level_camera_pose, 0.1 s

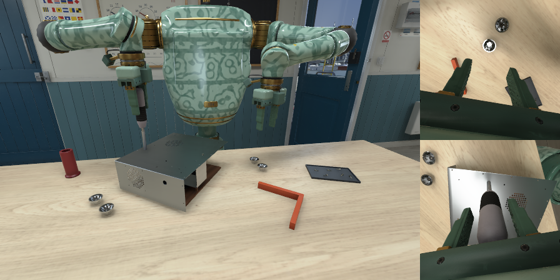R -213 114 592, -1 99 10, 11 -10 99, 54. L 189 189 644, -2 100 4, 81 0 58, 54. Base. Camera 364, 0 35 94, 100 1 0
R447529398499599510511490599054 L547547411498600504581500558054 B500500500

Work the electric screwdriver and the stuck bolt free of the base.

R446529398498600509526492596054
